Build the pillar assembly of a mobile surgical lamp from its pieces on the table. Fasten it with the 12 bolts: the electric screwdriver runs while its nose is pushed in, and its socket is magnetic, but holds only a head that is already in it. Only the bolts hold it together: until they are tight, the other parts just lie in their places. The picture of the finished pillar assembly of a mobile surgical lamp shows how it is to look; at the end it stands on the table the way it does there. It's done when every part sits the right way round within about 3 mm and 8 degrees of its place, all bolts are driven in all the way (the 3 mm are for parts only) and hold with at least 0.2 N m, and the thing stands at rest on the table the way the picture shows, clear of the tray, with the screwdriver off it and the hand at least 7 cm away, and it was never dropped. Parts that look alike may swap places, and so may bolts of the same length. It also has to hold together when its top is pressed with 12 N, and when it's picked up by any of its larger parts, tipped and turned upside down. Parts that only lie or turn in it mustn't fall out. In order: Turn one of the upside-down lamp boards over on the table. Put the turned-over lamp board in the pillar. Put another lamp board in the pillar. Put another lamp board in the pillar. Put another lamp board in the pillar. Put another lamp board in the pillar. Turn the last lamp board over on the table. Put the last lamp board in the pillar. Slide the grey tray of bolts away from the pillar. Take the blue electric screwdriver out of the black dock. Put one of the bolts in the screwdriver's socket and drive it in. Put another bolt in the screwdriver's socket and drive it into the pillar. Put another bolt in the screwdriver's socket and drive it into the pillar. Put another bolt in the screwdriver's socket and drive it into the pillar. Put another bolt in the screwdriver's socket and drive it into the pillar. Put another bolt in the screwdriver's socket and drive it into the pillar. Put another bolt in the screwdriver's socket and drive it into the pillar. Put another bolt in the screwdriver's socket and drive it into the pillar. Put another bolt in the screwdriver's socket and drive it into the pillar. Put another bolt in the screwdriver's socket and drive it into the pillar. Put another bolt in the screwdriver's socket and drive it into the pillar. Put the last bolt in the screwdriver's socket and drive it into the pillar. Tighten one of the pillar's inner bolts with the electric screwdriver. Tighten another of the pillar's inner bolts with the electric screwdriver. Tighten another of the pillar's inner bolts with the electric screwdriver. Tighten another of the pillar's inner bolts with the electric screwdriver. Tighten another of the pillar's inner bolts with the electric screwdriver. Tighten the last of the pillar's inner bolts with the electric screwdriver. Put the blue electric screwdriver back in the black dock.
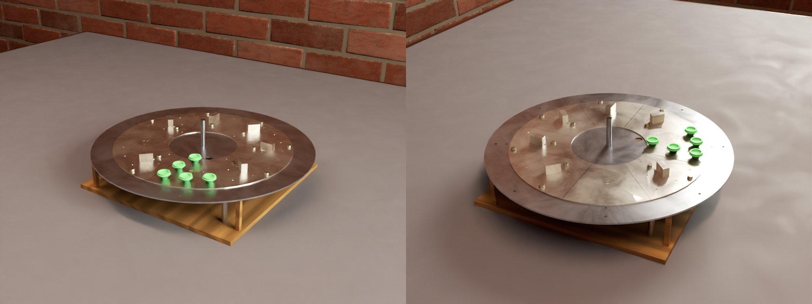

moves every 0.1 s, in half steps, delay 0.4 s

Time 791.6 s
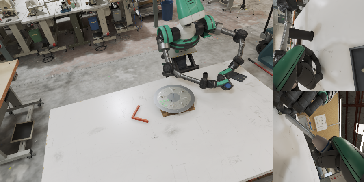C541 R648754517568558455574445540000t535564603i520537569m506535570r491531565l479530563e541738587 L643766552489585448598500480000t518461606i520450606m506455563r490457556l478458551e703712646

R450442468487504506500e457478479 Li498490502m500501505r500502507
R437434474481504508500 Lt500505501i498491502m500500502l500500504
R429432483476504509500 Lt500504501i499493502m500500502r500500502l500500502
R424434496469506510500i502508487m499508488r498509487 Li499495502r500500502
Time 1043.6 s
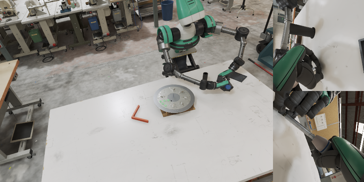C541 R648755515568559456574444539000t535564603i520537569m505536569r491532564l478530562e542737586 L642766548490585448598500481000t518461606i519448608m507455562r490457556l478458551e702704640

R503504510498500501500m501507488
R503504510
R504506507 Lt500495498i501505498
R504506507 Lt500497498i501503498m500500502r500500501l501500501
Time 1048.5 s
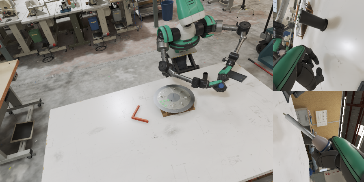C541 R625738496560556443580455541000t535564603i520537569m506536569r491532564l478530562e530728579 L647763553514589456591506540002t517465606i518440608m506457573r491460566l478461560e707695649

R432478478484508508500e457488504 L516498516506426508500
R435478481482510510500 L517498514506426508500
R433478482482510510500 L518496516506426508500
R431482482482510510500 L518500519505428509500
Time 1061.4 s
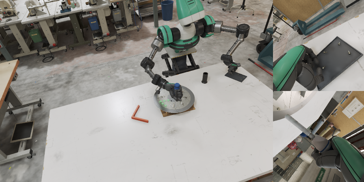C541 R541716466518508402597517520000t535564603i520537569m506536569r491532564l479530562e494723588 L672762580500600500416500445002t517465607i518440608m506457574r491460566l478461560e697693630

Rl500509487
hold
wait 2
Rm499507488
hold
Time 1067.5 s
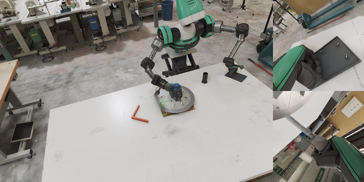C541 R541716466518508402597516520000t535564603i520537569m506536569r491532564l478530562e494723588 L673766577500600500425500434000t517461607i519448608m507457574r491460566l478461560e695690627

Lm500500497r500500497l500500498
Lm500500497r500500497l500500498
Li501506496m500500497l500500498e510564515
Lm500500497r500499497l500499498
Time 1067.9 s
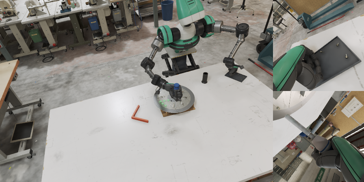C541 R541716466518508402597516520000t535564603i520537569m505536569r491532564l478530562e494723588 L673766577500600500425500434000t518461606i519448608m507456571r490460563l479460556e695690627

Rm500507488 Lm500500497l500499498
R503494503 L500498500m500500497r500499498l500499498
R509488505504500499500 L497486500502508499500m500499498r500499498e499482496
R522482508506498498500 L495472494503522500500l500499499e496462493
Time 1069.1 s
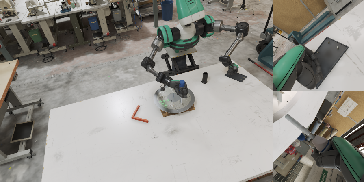C541 R553715470524517404596509525000t535564603i520537569m506536569r491532564l478530562e495721587 L670762574503600506405504469000t518461606i519449608m507455563r490457556l478458551e693687625

R578518522524488488500 L482498484510570497500
R578520519524488488500 L482498484510570497500
R576520520525488490500 L480498485509570495500t500494497
R575520521525488490500e540498485 L480500485506570495500e514484520
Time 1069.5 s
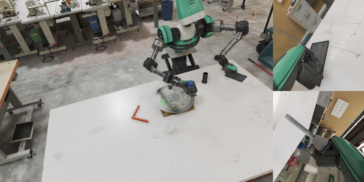C541 R570720475533531411594496533000t535564603i520537569m506536569r491532564l478530562e500722584 L666762570510599512402507521000t518461606i519449608m507455563r489457556l478458551e692683625

R573520523522490489500 L480500485506570495500
R573522523522490489500 L480500485506570495500
R574522524525490490500 L481500487503570495500
R574520524525488490500m499507488 L480500488501570494500e528512537
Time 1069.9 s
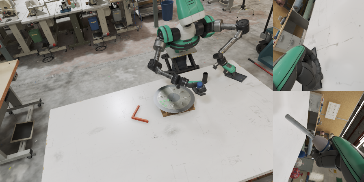C541 R587725480544543421590481539000t535564603i520537569m506536569r491532564l478530562e510724580 L662762566519597512427506568000t518461606i519449608m507455563r489457556l478458551e694681628

R574518524522490489500e553496492 L480500488499570493500
R574522524521490491500 L481502490498570491500e527524542
R571516527516492492500 L481494487495570494500
R569532536516494494500 L484502490495570494500
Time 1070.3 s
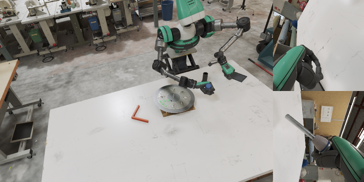C541 R603731485553551433585467542000t535564603i520537569m506536569r491532564l478530562e520724578 L658762562528596504471505596000t518461606i519448608m507455563r489457556l478458551e698679633

R566532539512496495500 L484502487494570492500e520518533
R563528539510496497500m500507488 L486502486492570494500
R560530538509496498500 L487502487493570495500e508504519
R558518535506496498500 L487496487492568494500e501488507
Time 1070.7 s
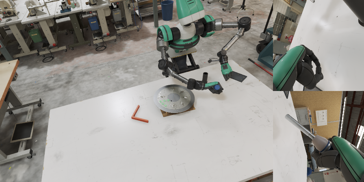C541 R620736490562556445579454542000t535564603i520537569m505536569r491532564l478530562e532723577 L653762559532594487523506597000t518461606i519448608m507455563r489457556l478458551e703683641

R539516528504498499500 L488498492493550495500e496484495
R522516518 L492500494496534498500
R513508510502500499500 L494498492499526498500e486464483
R513504510502498499500m501507488e507500502 L495498494497524497500e482462478
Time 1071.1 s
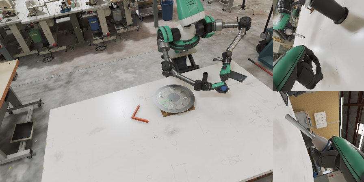C541 R634743499565558452576449540000t535564603i520537569m505536569r491532564l478530562e539728579 L650763555525591468569506572000t517461606i519449608m507455563r489457556l478458551e706684646

R516502513503498500500 L496498495497524497500
R518508516 L496500493496528495500
R521506516502500499500 L492498491495538497500
R522512521503500500500 L494502492496546495500
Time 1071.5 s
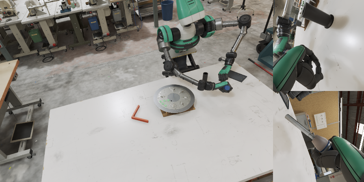C541 R641747503567558454575447540000t535564603i520537569m505536569r491532564l478530562e543729581 L647762553516589457589506546000t517461606i519449608m507455563r489457556l478458551e703676642

R519512523503498500500 L492498491493552495500e502560496
R510512525l500510488 L488496489492556494500
R503512526m500507488 L488504489493550495500
R504512523 L491516492495536497500
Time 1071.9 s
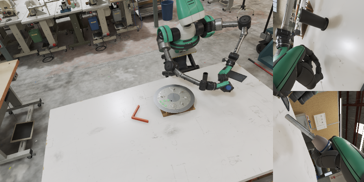C541 R644749506567559455574446540000t535564603i520537569m506536569r491532564l478530562e544730581 L646762551509588453596505527000t517461606i519449608m507455563r489457556l478458551e704684643

R503508516 L493514495497520497500i501506495
Rl500509487 L497506500
L498498501
hold
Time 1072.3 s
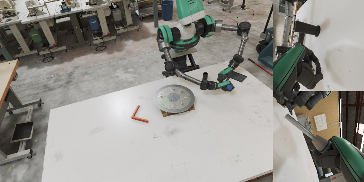C541 R647752511568559456574445540000t535564603i520537569m506536569r491532564l478530562e544733584 L643763549494585448599501489000t517461606i519449608m507455563r489457556l478458551e703694640

hold
hold
Rm499507488
L500502500
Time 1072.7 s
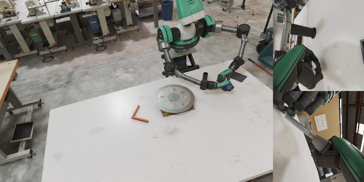C541 R648753513568559456574445540000t535564603i520537569m506536569r491532564l478530562e543735585 L642765548490585448598500481000t517461606i519448608m507455563r489457556l478458551e702696638

L500506500
L500506500t500495498
L500504500
hold
Rm500507488 L500500503
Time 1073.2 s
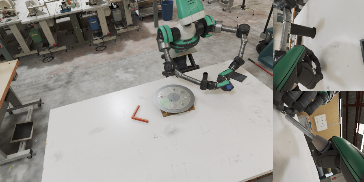C541 R648753513568559456573445540000t535564603i520537569m505536569r491532564l478530562e543735585 L642765548490585448598500481000t517461606i519448608m507455563r489457556l478458551e702696638

hold
hold
hold
hold
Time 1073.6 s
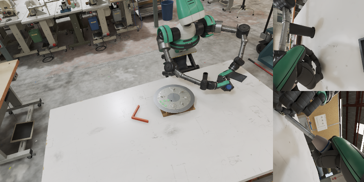C541 R648753513568559456573445540000t535564603i520537569m505536569r491532564l478530562e543735585 L642766548490585448598500481000t517461606i519448608m507455563r489457556l478458551e702697638

Rm501507488
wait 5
Rl500509486
hold
Rm500507488
hold
hold
hold
Rr498510490
hold
hold
hold
Rm499507488
hold
Rr499510491
hold
R500500503
R501502504m500507488
R502504506
R502502506
R499500506
R498500504
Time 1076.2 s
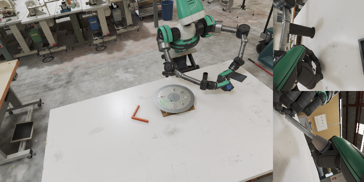C541 R648754513568559456573445540000t535564603i520537569m505536569r491531564l478530562e543735585 L642766548490585448598500481000t517461606i519448608m507455563r489457556l478458551e702697638

R499500506
R501500504m501507488l501509487
R502502506r499510491
R504504507
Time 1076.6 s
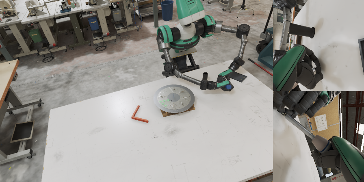C541 R648754514568559456573445540000t535564603i520537569m505536569r491531564l478530562e543736585 L642766548490585448598500481000t517461606i519448608m507455563r489457556l478458551e702697638

R502504509
R502504509
R503504510
R503504510i500506486
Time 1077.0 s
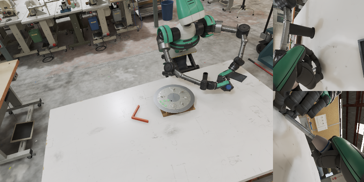C541 R648755515568559456574445540000t535564603i520537569m506536569r491532564l479530562e543736586 L642766548490585448598500481000t518461606i519448607m507455563r489457556l478458551e702697638

R504502507 L500502497t501494497i501504499
R505502506m500507488
hold
R501500504500502500500
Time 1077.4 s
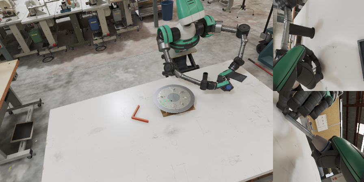C541 R649756516568559456573445540000t535564603i520537569m506536569r491532564l479530562e543737586 L642766549490585448598500481000t518461606i520450606m507455562r489457556l478458551e702697638

R498498501l500509487
R500494497i501506487 L497500497
R499492496 Li500504498
R498490494
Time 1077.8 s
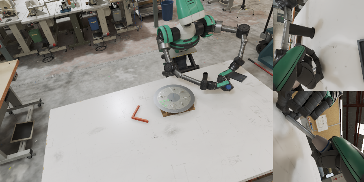C541 R649756516568559457573445540000t535564603i520537569m506536569r491532564l479530562e543737586 L643766549490585448598500481000t518461606i520450606m507455562r489457556l478458551e702697638

R498490494 Lt500493497
R499490496 L499502498i500505498
L498500501
R500496500
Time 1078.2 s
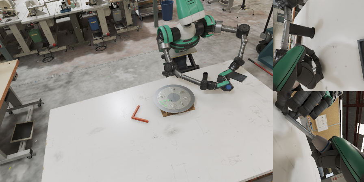C541 R648755515568559456573445540000t535564603i520537569m506536569r491532564l478530562e543737586 L643766548490585448598500481000t518460606i520450607m507455562r489457556l478458551e702697638

L500502500t501493497i501505497
Lt501496498i501503498m500500501r500500501l501500501
Lt501495498i501504498m500500502r500500502l501501501
Lt501494497
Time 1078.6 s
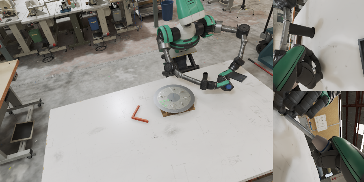C541 R648754515568559456573445540000t535564603i520537569m506536569r491532564l478530562e543736586 L642766548490585448598500481000t518460606i519450607m507455562r489457556l478458551e702697638

R499498498m499507488 Lt500496498l500501501
R499496496 Lm500501502r500500501l500500501
R499492496 Lt500495498i500503498
R498492494 Lt500495497i500504498
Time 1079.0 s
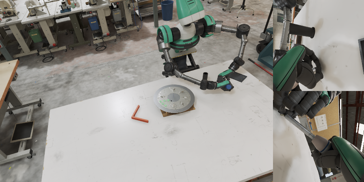C541 R648754515568559456573445540000t535564603i520537569m506536569r491532564l478530562e543736586 L642766548490585448598500481000t518460606i520450607m507455564r490458557l478459552e702697638

Rm500507488 Lt501494497i501504497m500500499
Li501505497m500499498r500500499l501500499
Lr500500498
Lm500499498r500499498l500499499
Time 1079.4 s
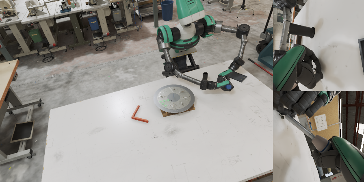C541 R648754514568559456573445540000t535564603i520537569m505536569r491532564l478530562e543736585 L642766548490585448598500481000t518460606i519450607m507456566r490458558l478459553e702697638

Lt501493497l500499499
hold
Lr500500499
Rm501507488
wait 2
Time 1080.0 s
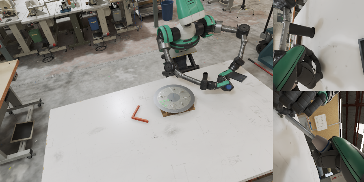C541 R648754513568559456573445540000t535564603i520537569m505536569r491532564l478530562e543735585 L642766548490585448598500481000t518459606i519450607m507455563r490457556l478458551e702697638

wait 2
R497488490 Lt501496497i501503498m500501501r500500501l500501501
R493476472m500507488 Lt500501498i500497499m499499504r500503503l500500503
R476456465494502502500i501507487e488474479 Lt500505499i499492500m499501509r500503506l501502507
R456442469487502506500 Lt500506500i499491501m500500507r500501505l500502504
R437434477481504508500 Lt500505501i498491502r500500504l500501502
R430430485478506508500 Lt500504502i498493503m500500502l500500502
R424434496472506510500e412494495 Li499495502r500500502
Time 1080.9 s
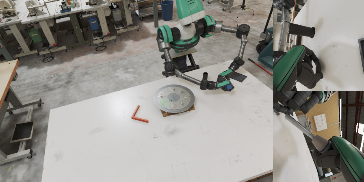C541 R647751511568559456573445540000t535564603i520537569m506536569r491532564l478530562e544733584 L642766548490585448598500481000t518459606i520449607m506455564r490458557l478459552e702697638

R420440507465506511500 Li499496502r500500502e500494497
R416448518459508513500 L500488500m500500501r500500502l501500501
R415450526456508516500 L499472498
R415450532456508516500e396480529 L497460490512500498500i500501500m500501501r500500501l500501501
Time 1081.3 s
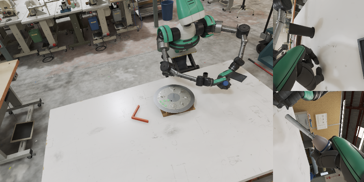C541 R633736505563554444578456545000t535564603i520537569m506536569r491532564l478530562e528730580 L642766548490585448598500481002t518465606i518440607m506455572r490460563l478460558e702697638

R414452535455510514500 L494456477526500494500t500499499i501503499m500501501
R413454533455510514500m499507488 L492458462539500491500
R412458531456508516500 L492466452546500490500i500502499
R422450525462506513500 L492472452546500490500
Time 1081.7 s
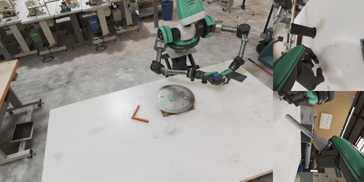C541 R617726507555542428583476550000t535564603i520537569m506536569r491532564l478530562e511729583 L642764548490585448598500481005t518467607i518437609m506456573r490460566l479460559e702696638

R438442520472506510500 L492478460542500491500
R456450510484504506500 L493482467533500493500
R473466502491502502500m500507488 L495484473523500494500
R486482499 L497492484513500497500
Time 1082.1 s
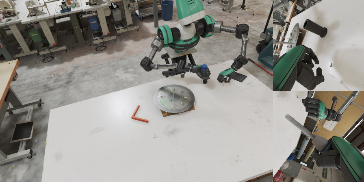C541 R598716514547520414588502548000t535564603i520537569m505536569r491532564l478530562e490724591 L641756542495596472598500480003t518466606i518439608m506457574r490460566l478461560e692691624

hold
hold
hold
L500498500
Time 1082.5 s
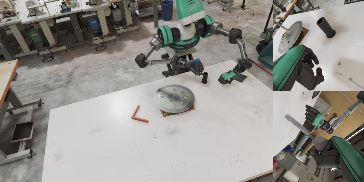C541 R588706517544509410589513544000t535564603i520537569m505536569r491532564l478530562e482718596 L640752535499600498598500480002t518466606i518440608m506457574r490460566l478461560e672692609

L500498500
hold
Rm501507488
hold
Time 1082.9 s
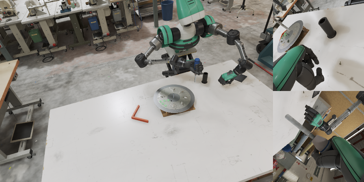C541 R588705516543508410589513544000t535564603i520537569m505536569r491532564l478530562e481718596 L640752534500600500598500480002t518466606i518440608m506457574r490460566l478461560e670692607

hold
Rl501510487
hold
Rm500507488
Rr499510491
hold
hold
Rl500509487
hold
hold
hold
Ri501507488m499507488
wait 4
Rm500507488
hold
Rl500509487 L501502504502490499500
L505508512502474499500
L510516518500456500500
L512522524498440501500
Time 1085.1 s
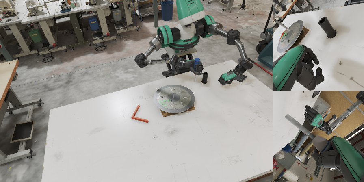C541 R588705516543508410589513544000t535564603i520537569m505536569r491532564l479530562e481718596 L640752534500600500598500480002t518466606i518440608m506457574r490460566l478461560e670692607

Ri501506487 L512524527498432501500
L512524527498428501500e569476565
L512524527498430501500
Rm501507488 L510522525500434500500
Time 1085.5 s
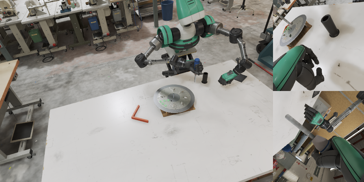C541 R588705516543508410589513544000t535564603i520537569m505536569r491532564l478530562e481718596 L641754536501600501600499498002t518466606i518440608m506457574r490460566l478461560e678691612

L508518522500444500500
L507514518498458501500
L505510512498474501500
hold
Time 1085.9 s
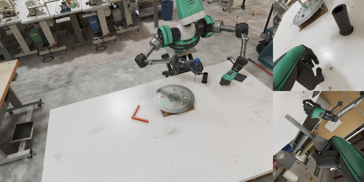C541 R588705516543508410589513544000t535564603i520537569m505536569r491532564l478530562e481718596 L644760542500600500585499553002t518466606i518440608m506457574r490460566l478461560e695685628

Rm500507488
hold
L500498500
hold
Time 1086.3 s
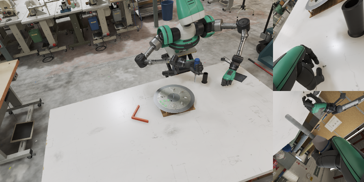C541 R588705516543508410589513544000t535564603i520537569m506536569r491532564l478530562e481718596 L645763545500600500568500573002t518466606i518440608m506457574r490460566l478461560e697681631

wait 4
Rm499507488
hold
L497502503
L492506509
L489510512500502500500
L492512509
Rm500507488 L495512507500502500500
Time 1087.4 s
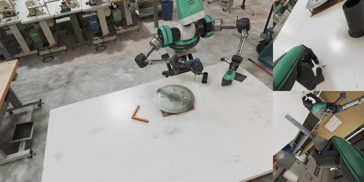C541 R588705516543508410589513544000t535564603i520537569m505536569r491532564l478530562e481718596 L645763545500600500568500574002t518466606i518440608m506457574r490460566l478461560e696681631

L498512504
L498508501
hold
L500500500
